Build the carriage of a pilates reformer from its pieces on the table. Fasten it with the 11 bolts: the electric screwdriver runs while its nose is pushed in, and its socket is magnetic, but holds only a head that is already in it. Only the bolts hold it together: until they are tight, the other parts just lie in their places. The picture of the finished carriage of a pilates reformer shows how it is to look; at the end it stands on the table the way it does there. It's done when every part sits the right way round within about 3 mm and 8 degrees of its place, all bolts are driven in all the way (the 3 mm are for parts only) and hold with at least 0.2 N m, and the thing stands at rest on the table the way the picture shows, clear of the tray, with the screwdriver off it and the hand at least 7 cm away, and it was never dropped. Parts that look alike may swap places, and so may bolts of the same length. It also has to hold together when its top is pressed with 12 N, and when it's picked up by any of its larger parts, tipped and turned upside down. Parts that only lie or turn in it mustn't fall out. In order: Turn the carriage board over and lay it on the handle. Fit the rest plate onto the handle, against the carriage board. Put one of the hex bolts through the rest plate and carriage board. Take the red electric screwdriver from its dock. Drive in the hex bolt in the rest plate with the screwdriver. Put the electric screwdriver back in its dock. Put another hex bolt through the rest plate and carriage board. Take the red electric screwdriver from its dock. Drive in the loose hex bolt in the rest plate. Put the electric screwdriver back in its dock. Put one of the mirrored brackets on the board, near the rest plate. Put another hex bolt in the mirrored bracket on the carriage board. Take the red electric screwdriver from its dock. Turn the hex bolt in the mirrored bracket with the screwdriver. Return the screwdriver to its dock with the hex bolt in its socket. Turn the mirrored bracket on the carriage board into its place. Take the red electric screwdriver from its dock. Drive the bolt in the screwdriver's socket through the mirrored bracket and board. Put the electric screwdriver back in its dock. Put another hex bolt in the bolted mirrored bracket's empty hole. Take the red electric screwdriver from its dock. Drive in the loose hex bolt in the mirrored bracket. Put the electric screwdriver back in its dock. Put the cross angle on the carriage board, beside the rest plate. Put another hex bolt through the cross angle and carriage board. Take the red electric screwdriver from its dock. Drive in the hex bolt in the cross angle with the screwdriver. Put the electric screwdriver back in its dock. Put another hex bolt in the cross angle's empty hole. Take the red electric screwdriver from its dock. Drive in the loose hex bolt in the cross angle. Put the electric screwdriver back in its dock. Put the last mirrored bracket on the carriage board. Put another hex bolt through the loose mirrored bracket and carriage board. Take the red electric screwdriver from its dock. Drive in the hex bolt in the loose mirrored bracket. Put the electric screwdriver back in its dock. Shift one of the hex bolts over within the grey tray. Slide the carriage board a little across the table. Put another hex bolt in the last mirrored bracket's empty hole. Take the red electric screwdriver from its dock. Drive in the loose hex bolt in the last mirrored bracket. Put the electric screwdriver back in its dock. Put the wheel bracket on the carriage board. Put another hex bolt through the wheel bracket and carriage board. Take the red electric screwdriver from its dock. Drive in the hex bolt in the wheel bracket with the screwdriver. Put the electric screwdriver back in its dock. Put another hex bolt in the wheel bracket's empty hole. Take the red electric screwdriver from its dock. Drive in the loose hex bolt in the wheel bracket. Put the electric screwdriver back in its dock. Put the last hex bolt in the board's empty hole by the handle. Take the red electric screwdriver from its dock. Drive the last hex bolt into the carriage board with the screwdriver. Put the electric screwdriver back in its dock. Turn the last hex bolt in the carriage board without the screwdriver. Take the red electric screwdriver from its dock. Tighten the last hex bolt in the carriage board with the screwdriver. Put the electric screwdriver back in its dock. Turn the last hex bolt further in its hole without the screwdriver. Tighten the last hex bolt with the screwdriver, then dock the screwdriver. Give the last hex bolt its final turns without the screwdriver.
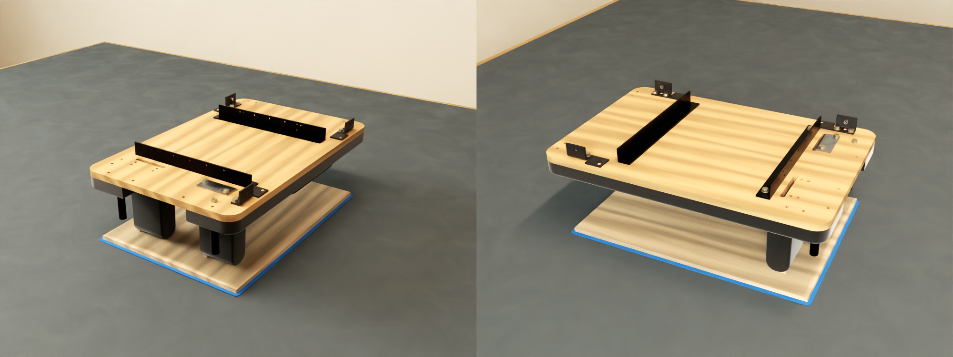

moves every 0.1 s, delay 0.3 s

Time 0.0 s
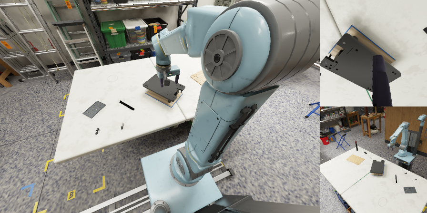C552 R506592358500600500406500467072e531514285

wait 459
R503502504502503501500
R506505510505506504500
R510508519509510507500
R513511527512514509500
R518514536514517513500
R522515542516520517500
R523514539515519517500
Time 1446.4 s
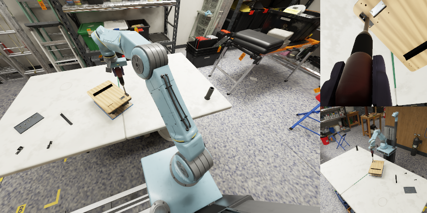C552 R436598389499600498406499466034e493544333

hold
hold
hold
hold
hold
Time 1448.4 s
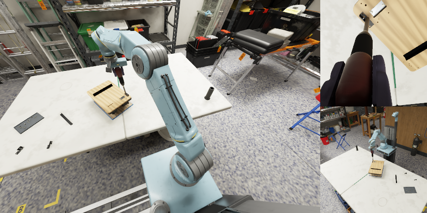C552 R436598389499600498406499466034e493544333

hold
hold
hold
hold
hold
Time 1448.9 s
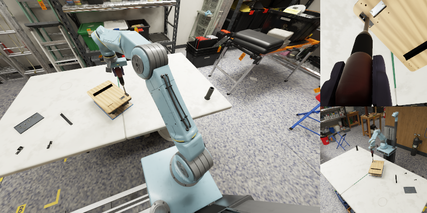C552 R436598389499600498406499466034e493544333

hold
hold
hold
hold
hold
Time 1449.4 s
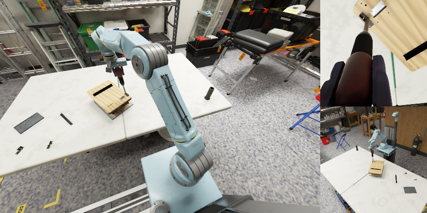C552 R436598389499600498406499466034e493544333

hold
hold
hold
hold
hold
R496501500
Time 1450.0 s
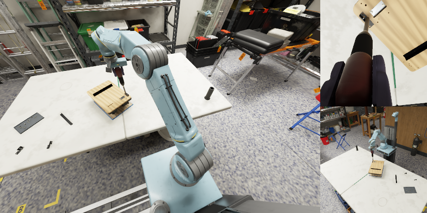C552 R436598389499600498406499466034e493544333

R495502500499500498500
R495502500
R496502500499499499500
R497502501499499499500
hold
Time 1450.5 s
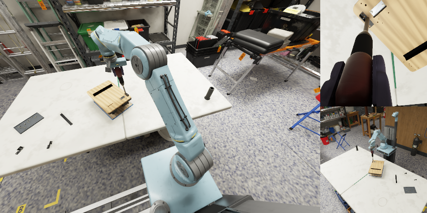C552 R435598389501600498406500467034e492545333

R497502500
hold
hold
hold
hold
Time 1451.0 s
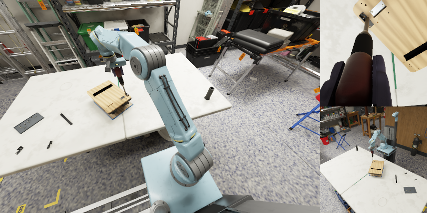C552 R435598390501600497406500466034e491546334

hold
hold
hold
hold
hold
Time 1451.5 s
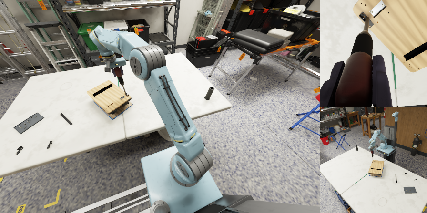C552 R435598390501600497406501466034e491546334

hold
hold
hold
hold
hold
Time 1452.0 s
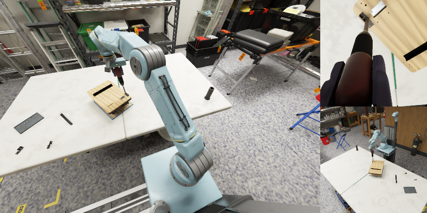C552 R435598390501600497406500466034e491546334

hold
hold
hold
hold
hold
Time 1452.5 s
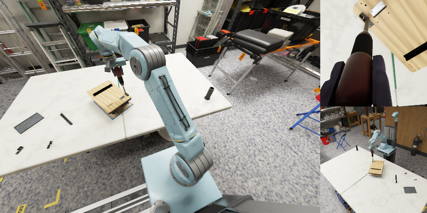C552 R435598390501600497406500466034e491546334

hold
hold
hold
hold
hold
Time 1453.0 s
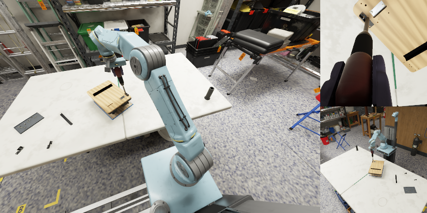C552 R435598390501600497406500466034e491545334

hold
hold
hold
hold
hold
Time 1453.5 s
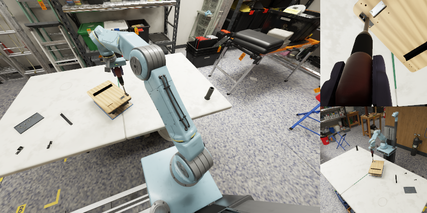C552 R435598390501600497406500466034e491545334

hold
hold
hold
hold
hold
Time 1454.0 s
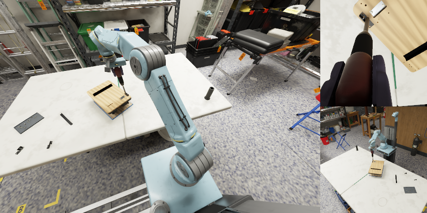C552 R435598390501600498406500466034e491545334

hold
hold
hold
hold
hold
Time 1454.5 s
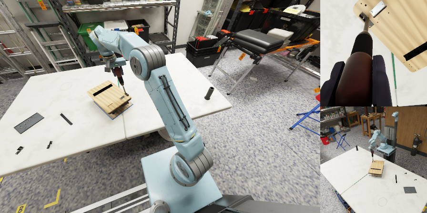C552 R435598390501600497406500466034e491546334

R496502500499499498500
R496503500
R496504500499500498500
hold
hold
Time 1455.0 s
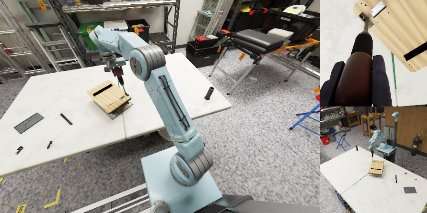C552 R434598390502600497406501466034e491546334

hold
R497503500
hold
hold
hold
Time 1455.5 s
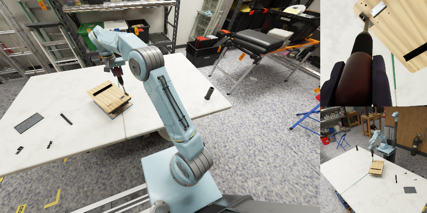C552 R434598390503600498406502466034e490546334

hold
hold
hold
hold
hold
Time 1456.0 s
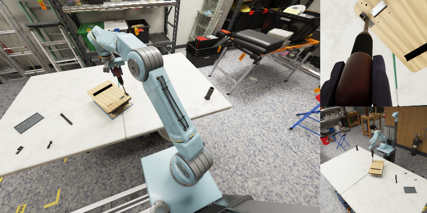C552 R434598390504600499406504467034e489547334

hold
hold
hold
hold
hold
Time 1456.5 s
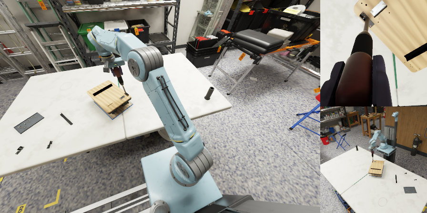C552 R434598390504600499406503467034e489547334

hold
hold
hold
hold
hold
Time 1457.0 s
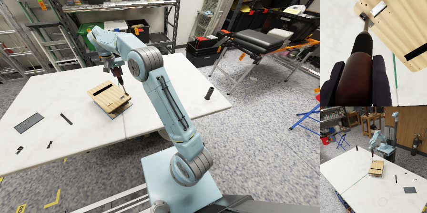C552 R434598390504600499406504467034e489546334

hold
hold
hold
hold
R498503500497499500500
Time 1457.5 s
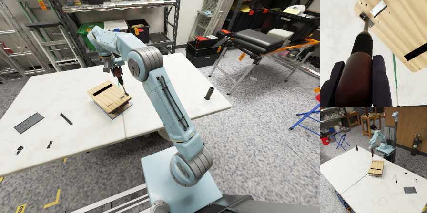C552 R434598390504600499406504467034e489547334

R497503500497499499500
R496503501497500499500
R496503501497500499500
hold
hold
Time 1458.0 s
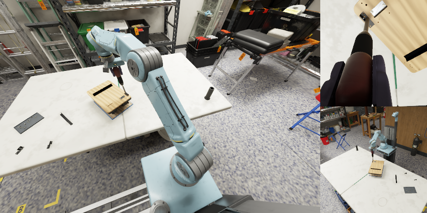C552 R433598390505600499406505466034e489547334

hold
hold
hold
hold
hold
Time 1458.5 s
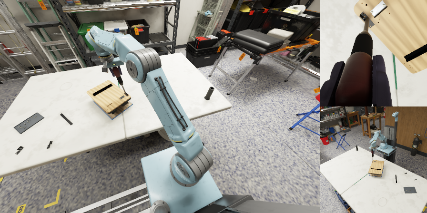C552 R433598390506600498406505466034e488548334

hold
hold
hold
hold
hold
hold
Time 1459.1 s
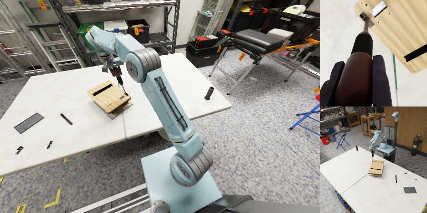C552 R433598390506600498406505466034e488548334

hold
hold
hold
hold
hold
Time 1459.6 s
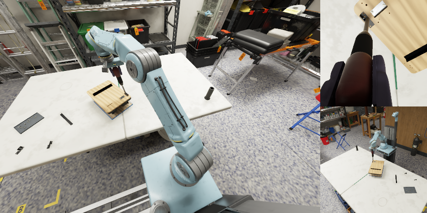C552 R433598390506600498406505466034e488548334

hold
hold
hold
hold
hold
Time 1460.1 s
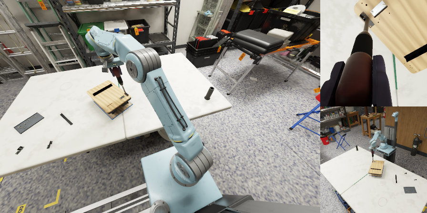C552 R433598390506600499406505466034e488548334

hold
hold
R498503501497500500500
R497503501497500499500
hold
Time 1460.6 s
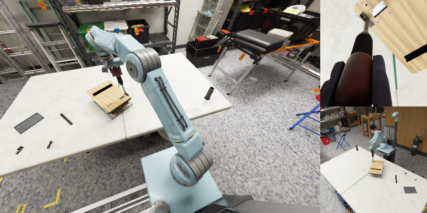C552 R433598390506600499406505466034e488548334

R498504501497500499500
hold
hold
hold
hold
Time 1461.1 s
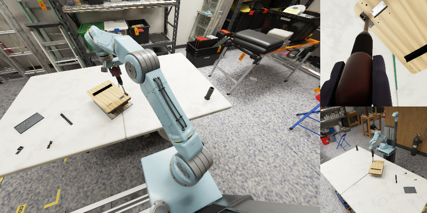C552 R432598390507600498406506466034e486549334

R499503501
hold
hold
hold
hold
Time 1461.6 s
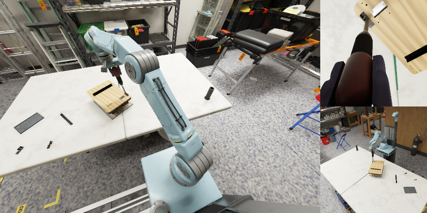C552 R432598390508600498406507467034e486550334

hold
hold
hold
hold
hold
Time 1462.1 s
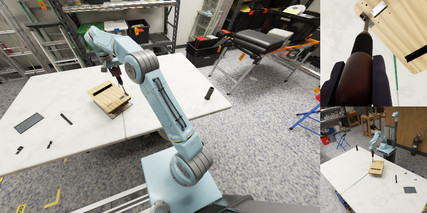C552 R432598390508600498406507467034e486550334

hold
hold
hold
hold
hold
